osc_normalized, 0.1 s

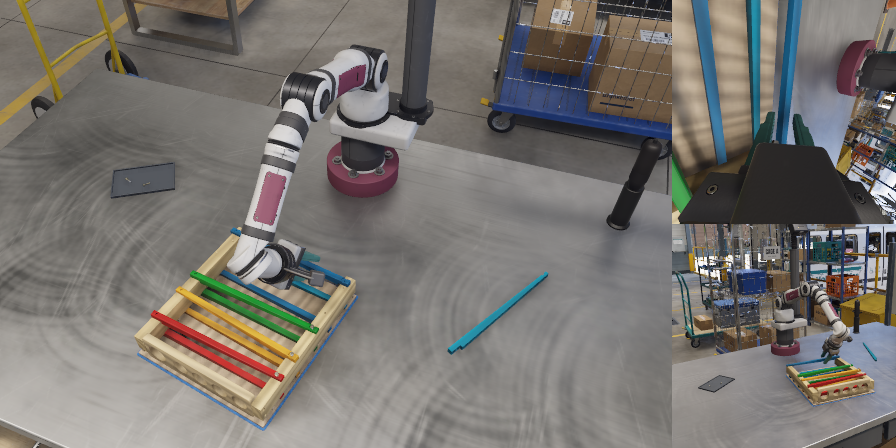R 357 18 823, -65 11 -75, -74 13 66, 26. Camera 1027 354 1741, -63 -26 -73, -36 93 -2

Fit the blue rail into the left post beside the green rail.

[-0.003, 0.001, 0.002, -0.030, -0.201, 0.001, 0.35]
